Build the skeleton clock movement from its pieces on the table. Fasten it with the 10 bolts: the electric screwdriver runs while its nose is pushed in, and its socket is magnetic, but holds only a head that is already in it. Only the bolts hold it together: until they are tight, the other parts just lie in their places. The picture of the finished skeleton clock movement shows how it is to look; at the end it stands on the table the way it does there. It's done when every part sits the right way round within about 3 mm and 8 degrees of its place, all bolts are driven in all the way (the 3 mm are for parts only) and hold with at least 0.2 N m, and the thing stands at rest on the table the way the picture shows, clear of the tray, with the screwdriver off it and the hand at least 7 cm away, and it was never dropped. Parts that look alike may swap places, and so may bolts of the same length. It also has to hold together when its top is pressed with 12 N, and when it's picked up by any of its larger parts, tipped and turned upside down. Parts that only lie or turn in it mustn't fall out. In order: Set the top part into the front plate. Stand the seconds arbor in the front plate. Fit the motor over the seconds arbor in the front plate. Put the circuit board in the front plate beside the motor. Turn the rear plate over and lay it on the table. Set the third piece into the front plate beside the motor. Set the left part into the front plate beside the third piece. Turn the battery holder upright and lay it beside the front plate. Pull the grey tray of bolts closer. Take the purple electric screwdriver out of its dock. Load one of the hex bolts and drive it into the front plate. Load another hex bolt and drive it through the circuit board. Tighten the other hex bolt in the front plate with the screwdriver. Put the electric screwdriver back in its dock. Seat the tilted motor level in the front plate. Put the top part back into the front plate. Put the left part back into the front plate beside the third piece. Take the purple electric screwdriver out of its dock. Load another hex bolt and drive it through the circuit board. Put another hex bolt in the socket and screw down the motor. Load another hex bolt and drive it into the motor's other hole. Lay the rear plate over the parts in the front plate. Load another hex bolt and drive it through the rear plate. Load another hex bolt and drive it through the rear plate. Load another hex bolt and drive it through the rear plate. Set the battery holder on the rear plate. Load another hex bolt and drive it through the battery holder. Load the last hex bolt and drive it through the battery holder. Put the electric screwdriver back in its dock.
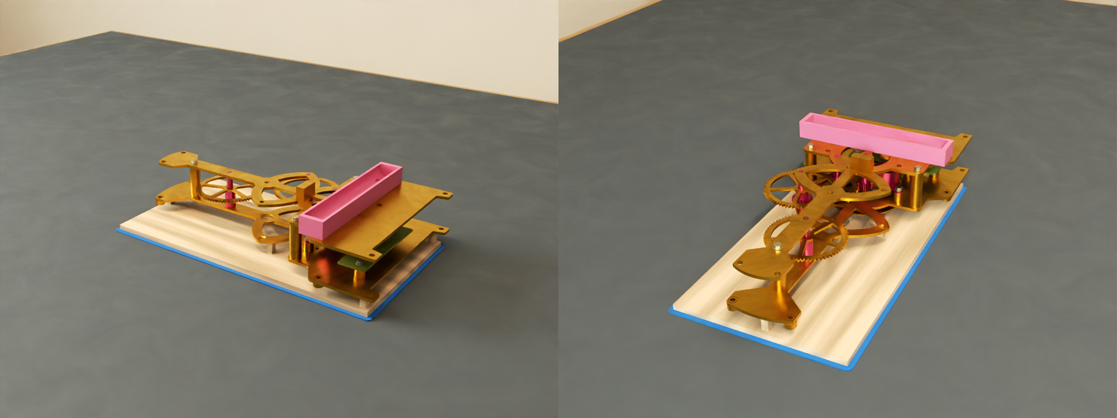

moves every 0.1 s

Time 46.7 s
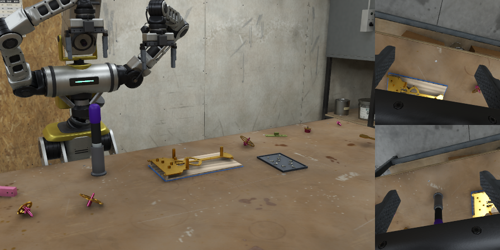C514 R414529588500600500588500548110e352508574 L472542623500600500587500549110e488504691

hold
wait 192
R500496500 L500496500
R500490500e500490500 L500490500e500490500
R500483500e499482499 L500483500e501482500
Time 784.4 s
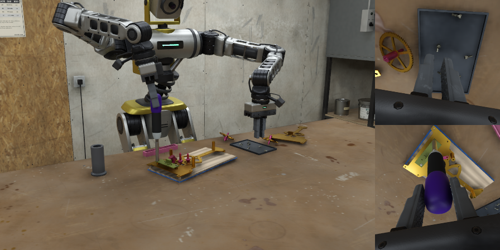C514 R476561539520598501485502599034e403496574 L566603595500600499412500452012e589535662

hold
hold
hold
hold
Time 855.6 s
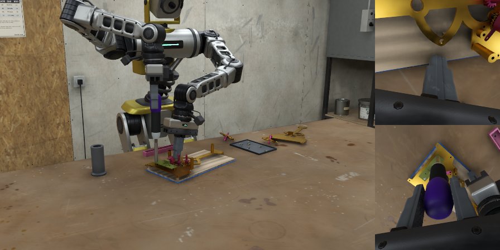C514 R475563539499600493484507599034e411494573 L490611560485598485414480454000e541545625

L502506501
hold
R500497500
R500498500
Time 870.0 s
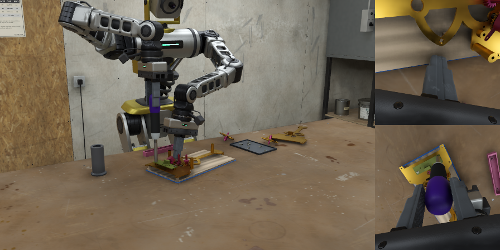C514 R474561539500600494449506586033e409495572 L490611560485598484414480454000e541545625

R501504500
R501502500
R501503500501500498500
hold
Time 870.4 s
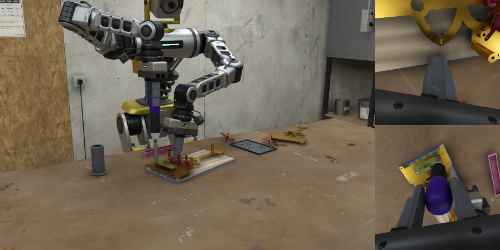C514 R474561539500600493449506586034e409495572 L490611560485598484414479454000e541545625

hold
hold
hold
hold
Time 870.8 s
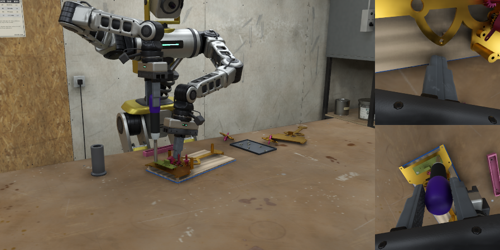C514 R474561539500600493448506585034e409495572 L490611560485598484414479454000e541545625

hold
hold
hold
hold
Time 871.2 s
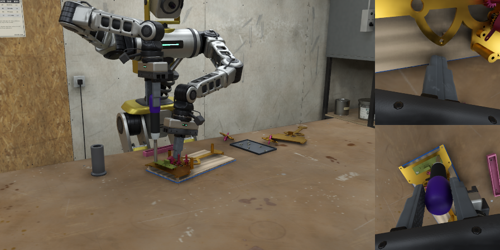C514 R474561539500600493447505585034e409495572 L490611560485598484414479454000e541545625

hold
hold
hold
hold
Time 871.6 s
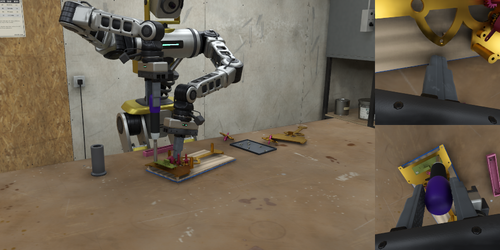C514 R474561539499600494447505585034e410495572 L490611560485598484414479454000e541545625

hold
R501503499
hold
hold
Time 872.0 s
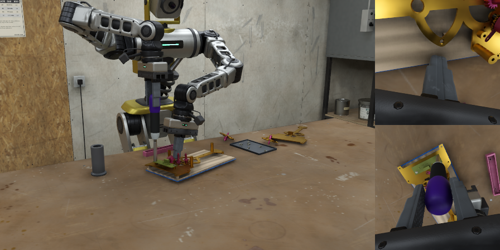C514 R474561539500600494448505585034e410495572 L490611560485598484414480454000e541545625

hold
R501504499500502497515
R501504499500501497509
hold
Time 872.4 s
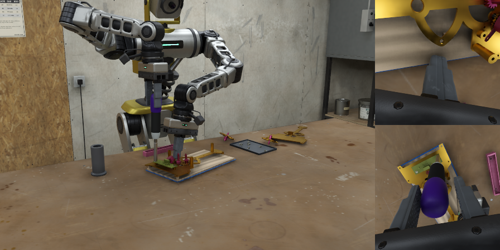C514 R474561539500600494448505585045e410495572 L490611560485598484414479454000e541545625

hold
R499501500500501499500
hold
hold
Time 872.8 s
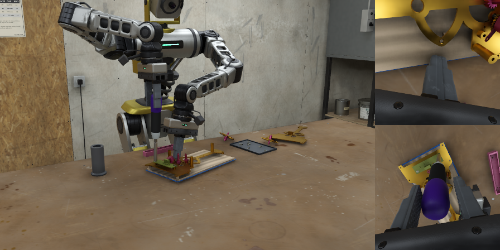C514 R474562539502600494449506586043e409496572 L490611560485598484414480454000e541545625

hold
R500500500
hold
hold
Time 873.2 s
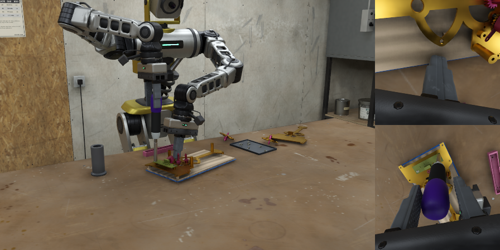C514 R474562539502600494449506586043e409496572 L490611560485598484414480454000e541545625

hold
hold
hold
hold
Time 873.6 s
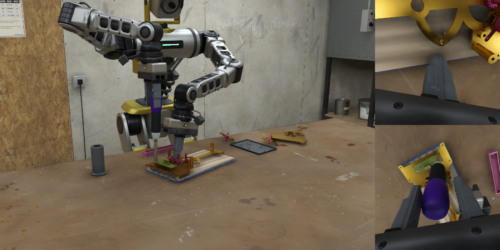C514 R474562539502600494449506586043e409496572 L490611560485598484414480454000e541545625

hold
hold
hold
hold
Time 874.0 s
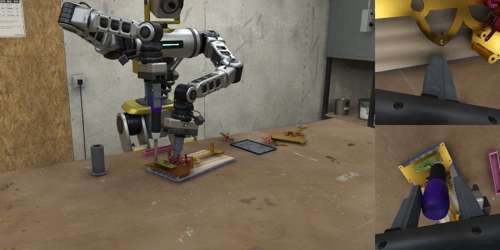C514 R474562539502600494449506586043e409496572 L490611560485598484414480454000e541545625

hold
R500501500
R501505500500500501500
R503510500500500503500
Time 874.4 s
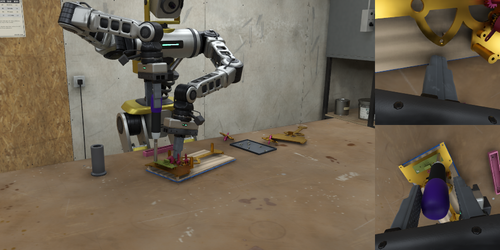C514 R474562539502600494449506586044e409496572 L490611560485598484414480454000e541545625

R503513500501500504500
R504513500501500503500
R503511500501500502500
R502509500501500502500
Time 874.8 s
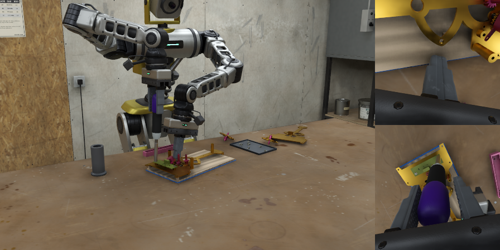C514 R476567539497600495449503586043e413497571 L490611560485598484414480454000e541545625

R502506500
hold
hold
R500500499500500500460
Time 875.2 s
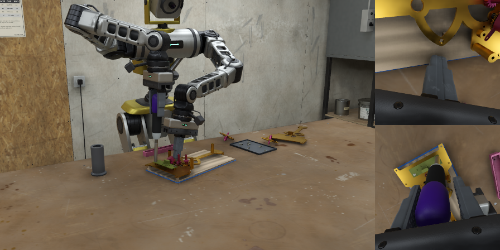C514 R476568539496600495448502586043e415498571 L490611560485598484414480454000e541545625

R500500499500500500460
R500500499500500500465
R500501499
hold
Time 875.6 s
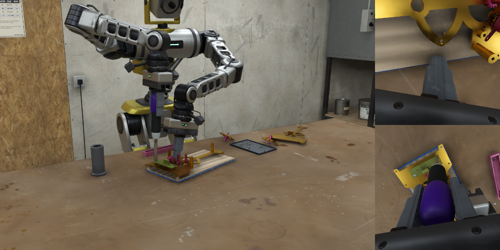C514 R476568538496600496448502586034e415498570 L490611560485598484414480454000e541545625

hold
hold
hold
hold
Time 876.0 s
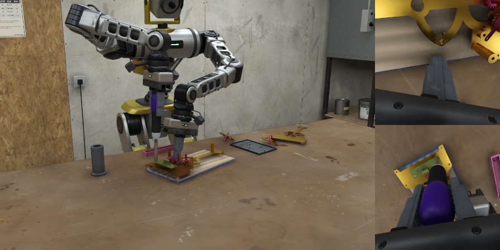C514 R476568538495600495448502586034e415497571 L490611560485598484414480454000e541545625

hold
hold
hold
hold
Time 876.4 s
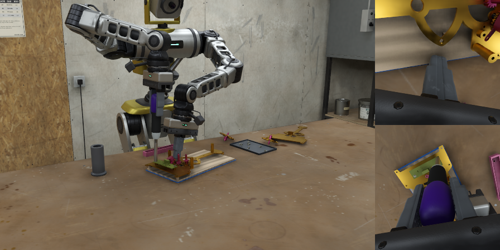C514 R476568538495600495448502586034e415497571 L490611560485598484414480454000e541545625

hold
R501502499
R500503499
R501504500
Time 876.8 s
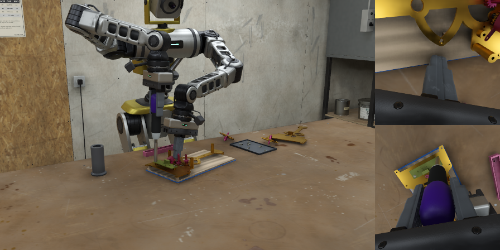C514 R476568538495600495448502586034e415497570 L490611560485598484414480454000e541545625

R500505500
hold
hold
hold
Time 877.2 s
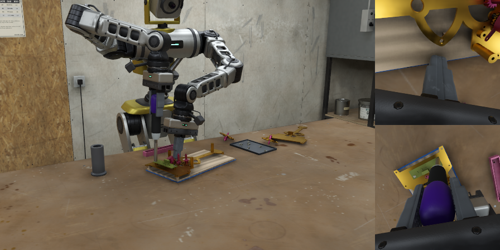C514 R476568538494600495447502585034e415497570 L490611560485598484414480454000e541545625

hold
hold
hold
hold
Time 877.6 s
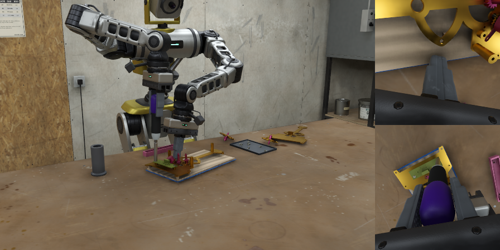C514 R476568538494600495447501585035e415498570 L490611560485598484414480454000e541545625

hold
hold
hold
hold
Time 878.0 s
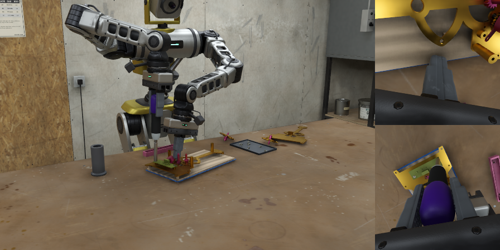C514 R476568538495600495447502585034e415498570 L490611560485598484414480454000e541545625

hold
hold
R502505500
R502506500e500499500
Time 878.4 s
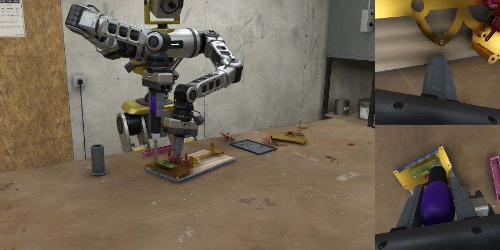C514 R476568538494600495447501585034e415498570 L490611560485598484414480454000e541545625

R502506500
R502506500
hold
hold
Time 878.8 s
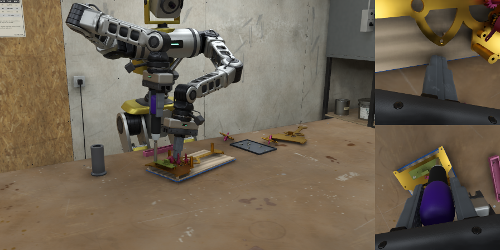C514 R476568538494600495447501585035e416497570 L490611560485598484414480454000e541545625

hold
hold
hold
hold
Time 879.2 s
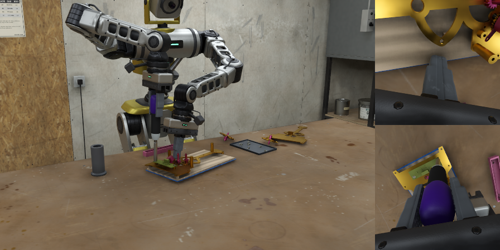C514 R476569538494600495447501585034e416497571 L490611560485598484414480454000e541545625

hold
hold
hold
R502506500499502498500
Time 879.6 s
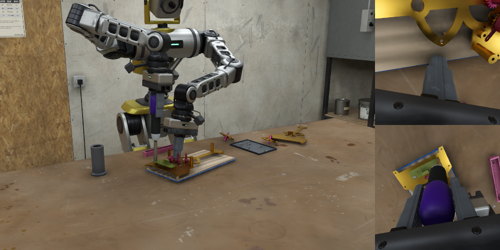C514 R476569538494600496447501585034e416497571 L490611560485598484414480454000e541545625

hold
hold
hold
hold
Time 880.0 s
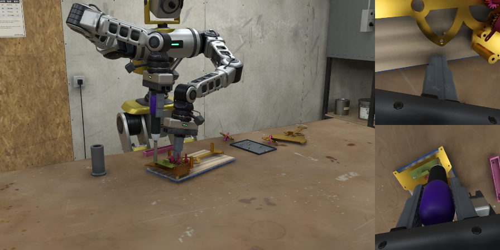C514 R476569538494600496448500585034e416497570 L490611560485598484414480454000e541545625

hold
hold
hold
hold
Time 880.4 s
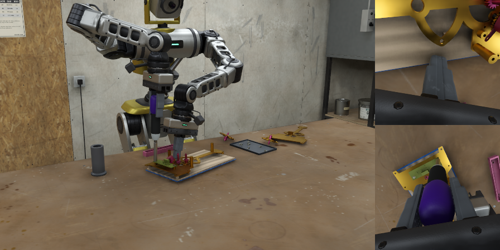C514 R476569538493600496448500585033e416497570 L490611560485598484414480454000e541545625

R502505500
hold
hold
hold
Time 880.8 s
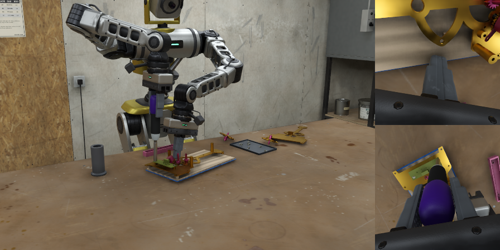C514 R476569538494600496448500585034e416497570 L490611560485598485414480454000e541545625

hold
R502506500
R502505500
hold
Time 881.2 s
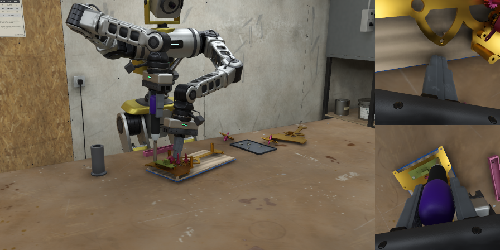C514 R476569538494600496448500585034e416497570 L490611560485598485414480454000e541545625

R502506500
R502505500
hold
hold
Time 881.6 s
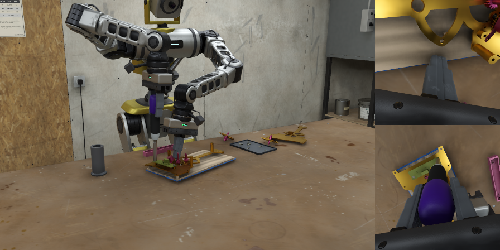C514 R476569538494600496447500585033e416497570 L490611560485598485414480454000e541545625

R502506500
R502505500
hold
hold
